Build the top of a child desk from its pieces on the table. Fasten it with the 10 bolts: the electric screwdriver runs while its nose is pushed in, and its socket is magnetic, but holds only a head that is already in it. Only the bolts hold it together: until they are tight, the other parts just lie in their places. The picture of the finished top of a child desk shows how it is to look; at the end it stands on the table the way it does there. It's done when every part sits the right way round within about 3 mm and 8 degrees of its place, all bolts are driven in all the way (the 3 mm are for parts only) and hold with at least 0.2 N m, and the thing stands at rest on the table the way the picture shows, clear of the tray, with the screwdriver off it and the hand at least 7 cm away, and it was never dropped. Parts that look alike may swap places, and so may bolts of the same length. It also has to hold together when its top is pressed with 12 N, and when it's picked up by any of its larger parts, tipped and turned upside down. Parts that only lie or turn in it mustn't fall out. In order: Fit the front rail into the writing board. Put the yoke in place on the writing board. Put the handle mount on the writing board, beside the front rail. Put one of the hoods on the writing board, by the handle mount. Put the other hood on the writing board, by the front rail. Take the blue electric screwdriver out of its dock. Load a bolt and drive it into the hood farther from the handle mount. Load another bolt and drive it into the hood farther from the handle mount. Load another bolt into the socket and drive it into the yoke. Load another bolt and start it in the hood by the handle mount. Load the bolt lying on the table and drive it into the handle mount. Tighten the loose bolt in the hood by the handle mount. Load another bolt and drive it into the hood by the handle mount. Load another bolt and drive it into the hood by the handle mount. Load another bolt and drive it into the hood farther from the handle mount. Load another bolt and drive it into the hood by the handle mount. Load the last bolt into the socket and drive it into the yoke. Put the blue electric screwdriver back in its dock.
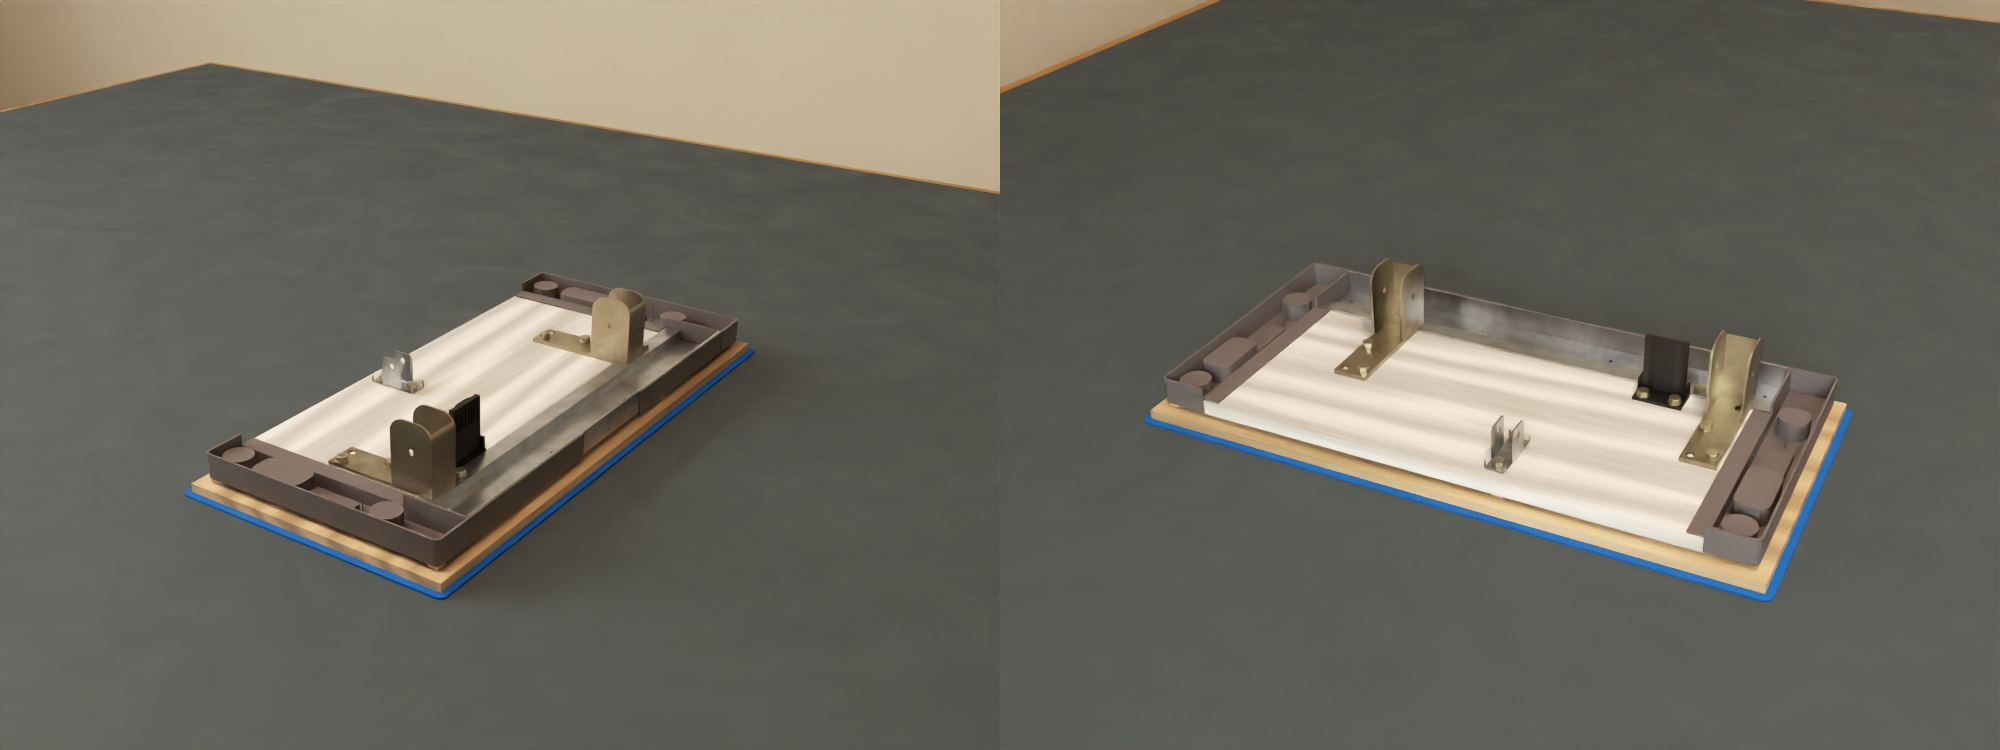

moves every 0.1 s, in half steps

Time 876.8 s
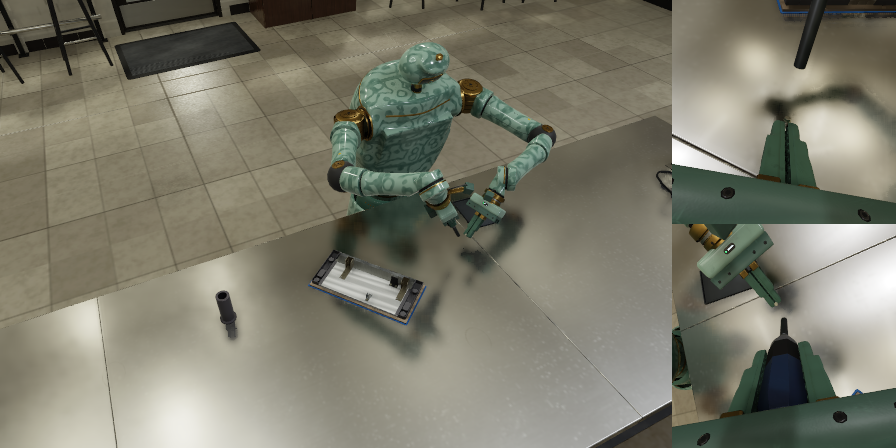C543 R578757519540585534533520408029e497731539 L597791535447573457436499577002e671751616

R530514522508500493500
R518512514
R507508508
hold
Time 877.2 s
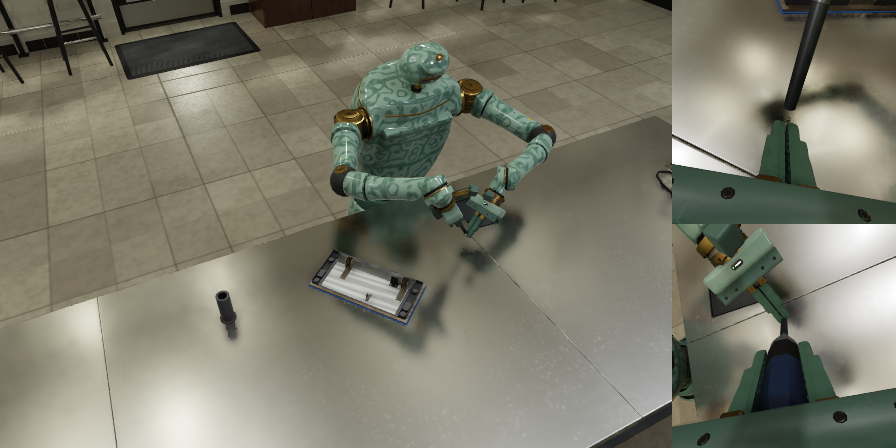C543 R582760522543583536534523409029e499734539 L597791535447573457436499577002e671751616

hold
hold
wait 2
R499498502501500498500
hold
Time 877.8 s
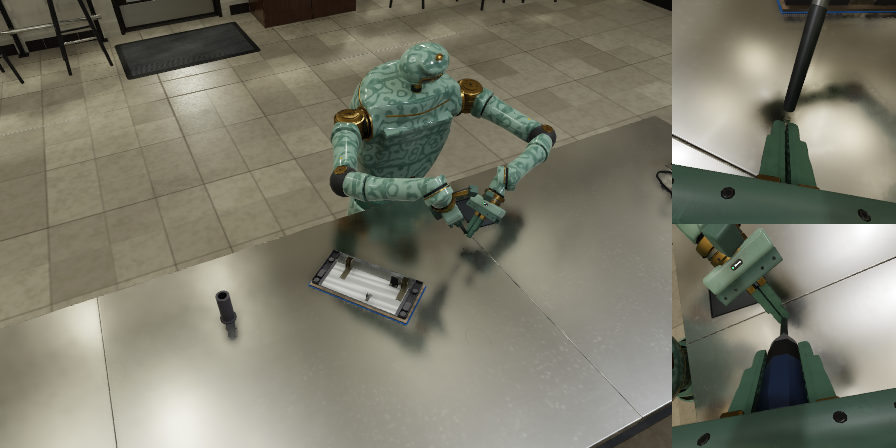C543 R582760522544582537534523409029e498734539 L597791535447573457436499577002e671751616

hold
R499496502
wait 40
R499500502
R500508504
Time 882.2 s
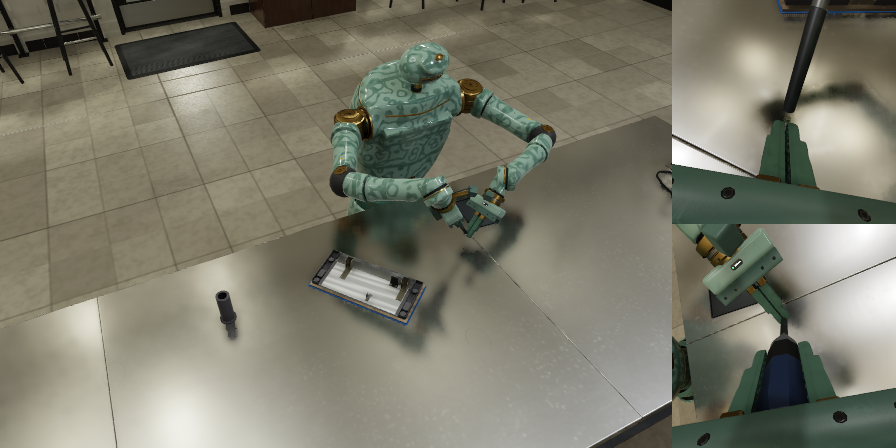C543 R582760522544582537534523409029e498734539 L597791535447573457436499577002e671751616

R499512506
R499510506
R500506504502504501500
R501502503506512505500
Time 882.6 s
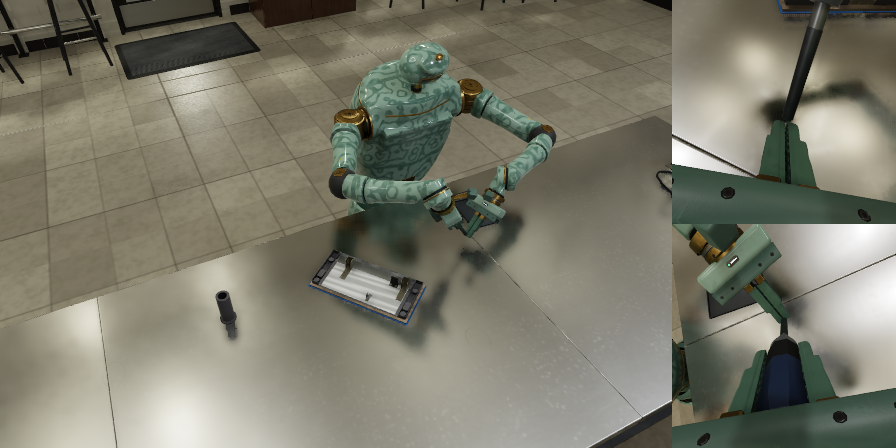C543 R583763523544582537532524408029e498736539 L597791535447573457436499577002e671751616

R501500503516530514500
R501498503530558527500
R501498503542576534500 L499496502
R499498502545582536500
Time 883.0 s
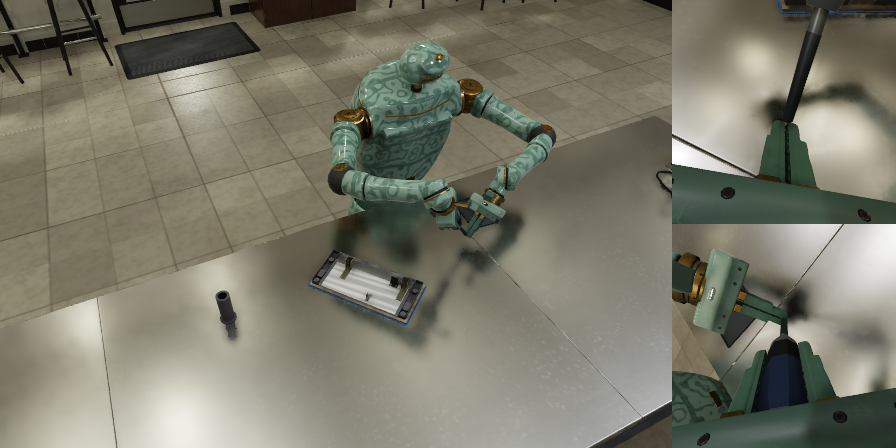C543 R583763523544582537482548414029e497732539 L597791535447573457436499577002e671751616

R500498500542578534500e495466502
R499498502533562528500
hold
R501496503485474489500
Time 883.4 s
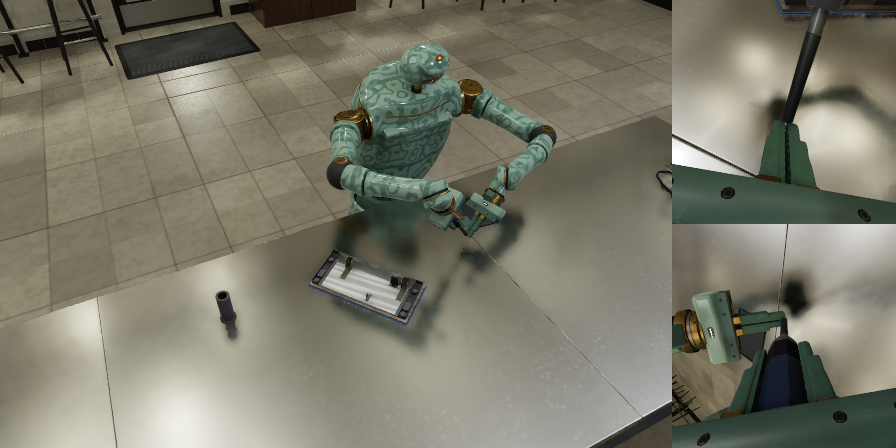C543 R583763523544582537449556435029e496727539 L597791535447573457436499577002e671751616

R501498503463432470500
R501500503454416462500
R499500502455418462500
R498498504460426467500
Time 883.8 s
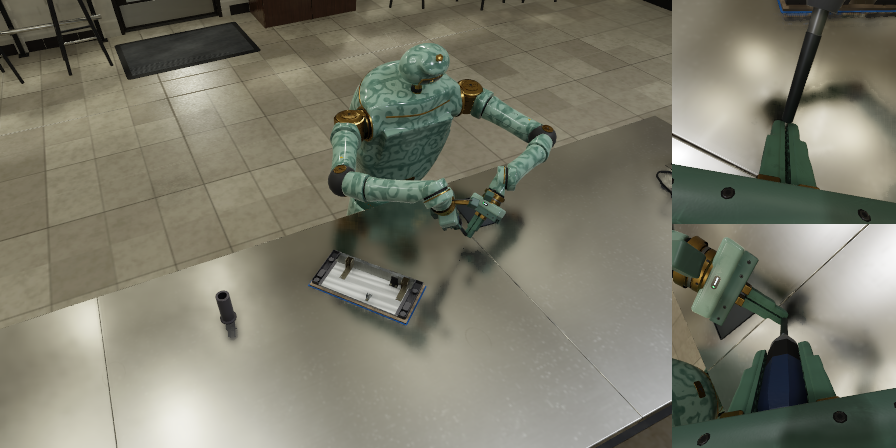C543 R583763523543582537512535407029e497733539 L597791535447573457436499577002e671751616

R500498504471448476500
R501498503491484491500
R501498503505508502500
hold
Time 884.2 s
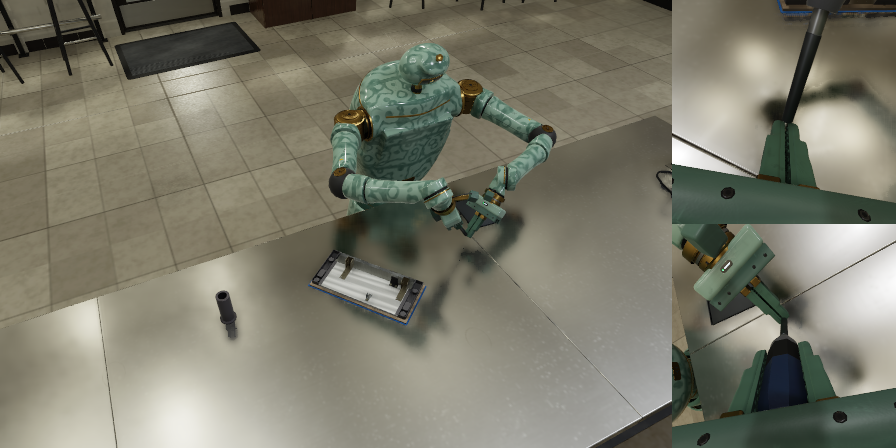C543 R583763523543582537524528407029e498736539 L597791535447573457436499577002e671751616

hold
hold
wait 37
L498498499498500499514
hold
